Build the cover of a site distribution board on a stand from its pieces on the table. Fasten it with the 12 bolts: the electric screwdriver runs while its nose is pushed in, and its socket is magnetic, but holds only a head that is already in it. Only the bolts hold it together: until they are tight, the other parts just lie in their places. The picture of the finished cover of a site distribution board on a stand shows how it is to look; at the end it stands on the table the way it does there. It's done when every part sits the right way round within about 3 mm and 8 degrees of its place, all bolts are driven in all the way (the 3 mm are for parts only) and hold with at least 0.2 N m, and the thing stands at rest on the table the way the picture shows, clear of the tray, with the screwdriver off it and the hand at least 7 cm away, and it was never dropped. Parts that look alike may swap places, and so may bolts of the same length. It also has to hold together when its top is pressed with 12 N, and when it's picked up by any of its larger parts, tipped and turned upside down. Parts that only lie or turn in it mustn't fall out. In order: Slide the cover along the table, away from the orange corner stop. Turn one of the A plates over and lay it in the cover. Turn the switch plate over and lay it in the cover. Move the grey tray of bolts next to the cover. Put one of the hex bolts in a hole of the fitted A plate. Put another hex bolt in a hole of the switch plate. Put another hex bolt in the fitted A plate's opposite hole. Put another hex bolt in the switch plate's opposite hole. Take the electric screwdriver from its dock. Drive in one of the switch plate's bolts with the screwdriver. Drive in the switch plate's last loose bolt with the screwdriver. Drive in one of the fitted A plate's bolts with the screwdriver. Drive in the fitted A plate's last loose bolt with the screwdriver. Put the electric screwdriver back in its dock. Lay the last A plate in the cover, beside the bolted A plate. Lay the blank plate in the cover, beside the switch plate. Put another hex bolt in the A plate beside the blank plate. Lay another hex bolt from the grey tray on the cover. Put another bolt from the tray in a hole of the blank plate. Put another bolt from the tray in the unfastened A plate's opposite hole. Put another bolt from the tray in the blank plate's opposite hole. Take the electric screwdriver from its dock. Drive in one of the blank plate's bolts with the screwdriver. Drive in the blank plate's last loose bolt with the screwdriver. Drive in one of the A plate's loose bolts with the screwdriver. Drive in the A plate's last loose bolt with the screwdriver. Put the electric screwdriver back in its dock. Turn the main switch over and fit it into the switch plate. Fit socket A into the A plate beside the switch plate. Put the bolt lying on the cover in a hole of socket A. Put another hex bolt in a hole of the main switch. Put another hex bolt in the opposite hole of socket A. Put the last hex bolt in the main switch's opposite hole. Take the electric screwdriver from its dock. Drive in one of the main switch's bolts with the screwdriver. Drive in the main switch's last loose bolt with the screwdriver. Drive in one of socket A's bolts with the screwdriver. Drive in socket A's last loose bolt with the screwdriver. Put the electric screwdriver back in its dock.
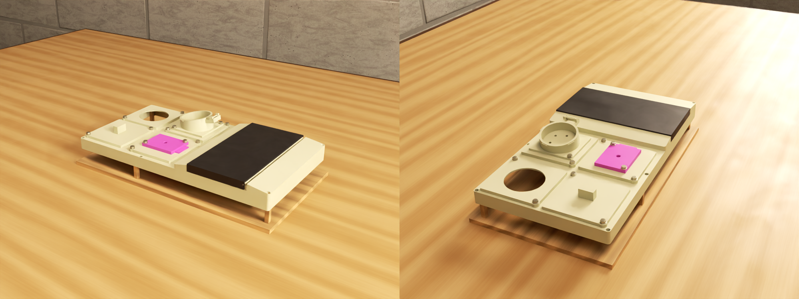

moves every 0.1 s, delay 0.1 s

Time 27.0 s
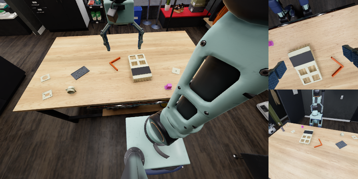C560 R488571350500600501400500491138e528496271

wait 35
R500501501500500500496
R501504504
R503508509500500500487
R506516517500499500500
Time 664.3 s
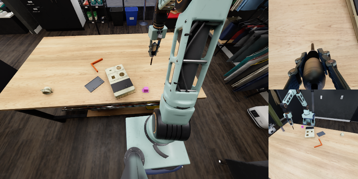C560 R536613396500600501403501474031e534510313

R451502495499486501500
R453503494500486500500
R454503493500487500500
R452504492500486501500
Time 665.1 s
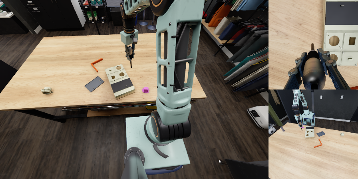C560 R490617389500600500424500434031e521512315

R451504495501486501500
R452504495500486501500
R457504495500488500500
R464505495500490500500
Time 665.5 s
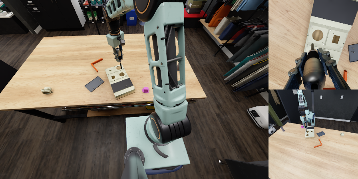C560 R472619388500600501438500422031e513516318

R478504497501494501500
R491504499500497501500
R498502500
hold
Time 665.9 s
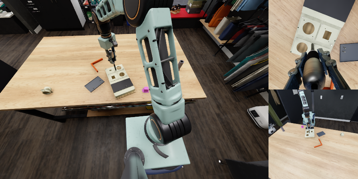C560 R459621386500600500449500414031e508519320

hold
hold
hold
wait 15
R498500500
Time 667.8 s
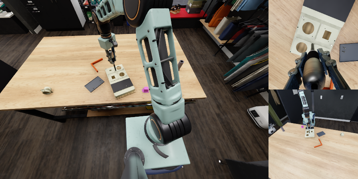C560 R459622386500600500449500414031e508520320

R495500501499500501500
hold
hold
R500500500
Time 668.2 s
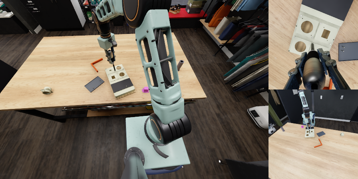C560 R457622386499600499449499414031e508521321

hold
hold
hold
R500500500
hold
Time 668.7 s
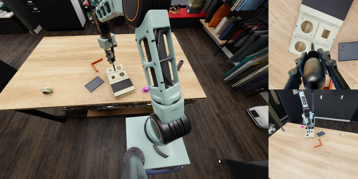C560 R457622386499600499449499414031e508521321

R500500499
R500499498
R500499498
R500500498
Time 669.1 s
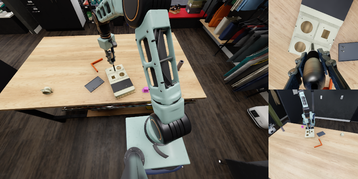C560 R457622386499600499449499414031e508521321

R500500498
R500500498
hold
hold
